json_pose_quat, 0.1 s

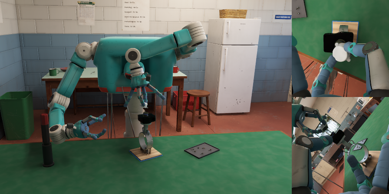R 441 -164 157, 17 95 25, -13 27 -95, 38, tips 0 -25 123, 92 0 112, 0 26 123, -93 0 111. L 410 25 249, 21 23 -95, 94 -33 12, 19, tips 0 17 122, 89 0 114, 0 -16 123, -91 0 113. Base. Camera 1522 -62 587, -96 8 -27, 8 100 1
{"right": {"position": [0.441, -0.164, 0.157], "rotation": [0.791, -0.602, 0.110, 0.000], "gripper": 0.038, "thumb": [0.000, -0.025, 0.123], "index": [0.092, 0.000, 0.112], "middle": [0.000, 0.026, 0.123], "ring": [-0.093, 0.000, 0.111]}, "left": {"position": [0.410, 0.025, 0.249], "rotation": [0.031, -0.802, -0.578, -0.151], "gripper": 0.019, "thumb": [0.000, 0.017, 0.122], "index": [0.089, 0.000, 0.114], "middle": [0.000, -0.016, 0.123], "ring": [-0.091, 0.000, 0.113]}, "base": [0.000, 0.000, 0.000]}

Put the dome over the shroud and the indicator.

{"right": {"position": [0.442, -0.164, 0.157], "index": [0.096, 0.000, 0.108], "middle": [0.000, 0.025, 0.123], "ring": [-0.096, 0.000, 0.108]}, "left": {"position": [0.408, 0.034, 0.232], "rotation": [0.057, -0.797, -0.576, -0.175], "gripper": 0.004, "thumb": [0.000, 0.015, 0.122], "index": [0.088, 0.000, 0.114], "middle": [0.000, -0.012, 0.121], "ring": [-0.092, 0.000, 0.112]}}
